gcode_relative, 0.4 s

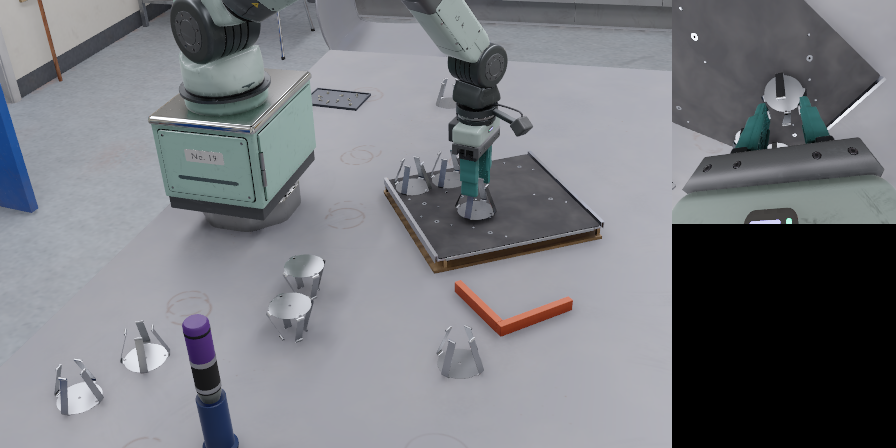R 440 31 93, 0 0 -100, -18 -98 0, 43. Camera 714 -1230 812, -34 78 -52, 93 36 -7

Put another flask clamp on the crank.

G91 G1 X-0.3 Y0.3 Z-6.7 A0.0 B0.0 C0.0 S33.1
